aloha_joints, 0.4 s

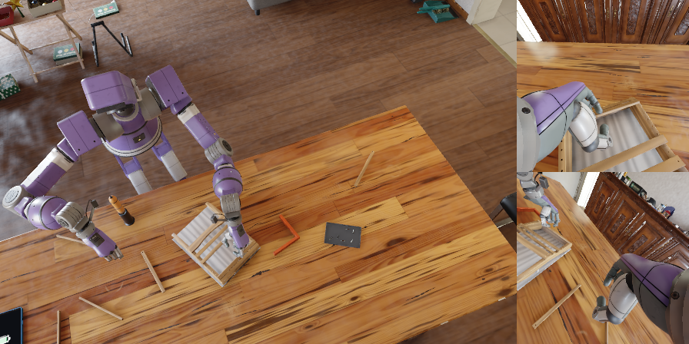R joints 72 74 -31 119 74 -74 23, 483 -300 1023, 0 1 -100, 97 26 0, 14, tips 18 27 107, 17 67 108, 6 44 74, -10 40 66. L joints 75 12 -31 68 33 -75 48, 657 60 858, -13 -46 -88, -95 -21 24, 13, tips 17 -27 107, 18 -67 108, 7 -44 74, -10 -41 66. Torso joints 418. Base. Camera 1285 -105 2397, -47 25 -84, 57 82 -7
[1.309, 0.208, -0.542, 1.195, 0.575, -1.304, 0.832, 0.14, 0.017, -0.027, 0.107, 0.018, -0.067, 0.108, 0.007, -0.044, 0.074, -0.010, -0.041, 0.066, 1.255, 1.299, -0.535, 2.079, 1.284, -1.299, 0.403, 0.14, 0.018, 0.027, 0.107, 0.017, 0.067, 0.108, 0.006, 0.044, 0.074, -0.010, 0.040, 0.066, 0.418, 0.000, 0.000, 0.000]

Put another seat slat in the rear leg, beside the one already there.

[1.307, 0.209, -0.543, 1.200, 0.565, -1.291, 0.834, 0.12, 0.017, -0.029, 0.105, 0.017, -0.064, 0.111, 0.007, -0.044, 0.073, -0.010, -0.041, 0.065, 1.256, 1.299, -0.535, 2.079, 1.285, -1.299, 0.403, 0.14, 0.018, 0.027, 0.107, 0.017, 0.067, 0.108, 0.006, 0.043, 0.073, -0.010, 0.041, 0.065, 0.418, 0.000, 0.000, 0.000]
